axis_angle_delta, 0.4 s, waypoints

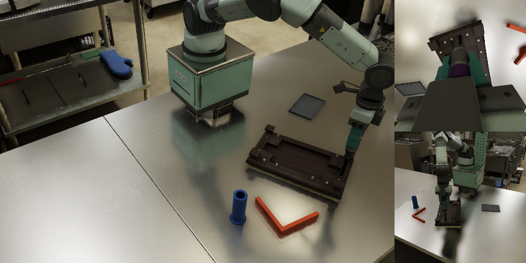R 576 92 189, 0 -1 -100, 33 -94 1, 33. Camera 972 -709 882, -63 42 -65, 56 83 0

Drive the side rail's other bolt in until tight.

position: -0.1 -0.1 -0.4; rotation: 0.88 0.44 -0.18 0.3; gripper: 0.0
